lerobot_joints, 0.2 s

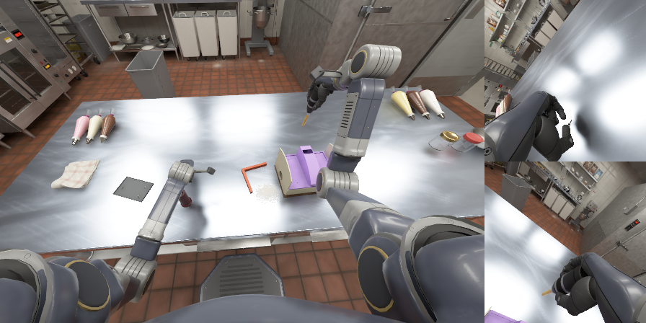R joints 19 57 -5 89 15 -101 -6, 604 -301 331, 14 0 -99, 99 0 14, 28, tips 15 27 124, 23 69 125, 6 69 124, -10 43 56, -22 41 51. L joints 41 19 -60 89 -10 -69 26, 525 211 14, 0 19 -98, -99 -11 -2, 3, tips 17 -34 106, 18 -60 108, 6 -43 74, -10 -40 66, -21 -39 59. Torso joints 583. Base. Camera 108 -6 675, 59 -4 -80, -7 -100 0
{"right_j1.pos": 19.0, "right_j2.pos": 57.0, "right_j3.pos": -4.9, "right_j4.pos": 88.8, "right_j5.pos": 14.6, "right_j6.pos": -100.7, "right_j7.pos": -5.9, "right_grip.pos": 29, "right_thumb_x.pos": 15.2, "right_thumb_y.pos": 26.5, "right_thumb_z.pos": 123.7, "right_index_x.pos": 22.6, "right_index_y.pos": 69.2, "right_index_z.pos": 125.2, "right_middle_x.pos": 5.8, "right_middle_y.pos": 69.0, "right_middle_z.pos": 123.8, "right_ring_x.pos": -9.9, "right_ring_y.pos": 42.7, "right_ring_z.pos": 55.9, "right_little_x.pos": -21.7, "right_little_y.pos": 41.5, "right_little_z.pos": 51.1, "left_j1.pos": 41.0, "left_j2.pos": 18.6, "left_j3.pos": -59.6, "left_j4.pos": 89.2, "left_j5.pos": -9.9, "left_j6.pos": -68.5, "left_j7.pos": 25.7, "left_grip.pos": 3, "left_thumb_x.pos": 17.3, "left_thumb_y.pos": -33.7, "left_thumb_z.pos": 106.0, "left_index_x.pos": 18.3, "left_index_y.pos": -60.1, "left_index_z.pos": 108.0, "left_middle_x.pos": 6.0, "left_middle_y.pos": -43.1, "left_middle_z.pos": 74.1, "left_ring_x.pos": -9.7, "left_ring_y.pos": -39.9, "left_ring_z.pos": 65.8, "left_little_x.pos": -21.4, "left_little_y.pos": -38.9, "left_little_z.pos": 59.4, "t1.pos": 583.0, "forward.pos": 0.0, "left.pos": 0.0, "turn_left.pos": 0.0}

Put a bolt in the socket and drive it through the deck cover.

{"right_j1.pos": 19.0, "right_j2.pos": 57.0, "right_j3.pos": -4.9, "right_j4.pos": 88.8, "right_j5.pos": 14.6, "right_j6.pos": -100.7, "right_j7.pos": -5.9, "right_grip.pos": 13, "right_thumb_x.pos": 18.6, "right_thumb_y.pos": 55.8, "right_thumb_z.pos": 112.5, "right_index_x.pos": 20.6, "right_index_y.pos": 54.5, "right_index_z.pos": 121.1, "right_middle_x.pos": 6.2, "right_middle_y.pos": 54.3, "right_middle_z.pos": 117.2, "right_ring_x.pos": -10.1, "right_ring_y.pos": 42.8, "right_ring_z.pos": 55.7, "right_little_x.pos": -21.0, "right_little_y.pos": 40.7, "right_little_z.pos": 51.8, "left_j1.pos": 45.2, "left_j2.pos": 17.9, "left_j3.pos": -62.0, "left_j4.pos": 88.2, "left_j5.pos": -5.2, "left_j6.pos": -62.9, "left_j7.pos": 16.8, "left_grip.pos": 3, "left_thumb_x.pos": 17.3, "left_thumb_y.pos": -33.6, "left_thumb_z.pos": 106.0, "left_index_x.pos": 18.5, "left_index_y.pos": -60.5, "left_index_z.pos": 107.2, "left_middle_x.pos": 6.0, "left_middle_y.pos": -43.1, "left_middle_z.pos": 74.2, "left_ring_x.pos": -9.8, "left_ring_y.pos": -39.9, "left_ring_z.pos": 65.8, "left_little_x.pos": -20.9, "left_little_y.pos": -38.8, "left_little_z.pos": 59.3, "t1.pos": 583.7, "forward.pos": 0.0, "left.pos": 0.0, "turn_left.pos": 0.0}
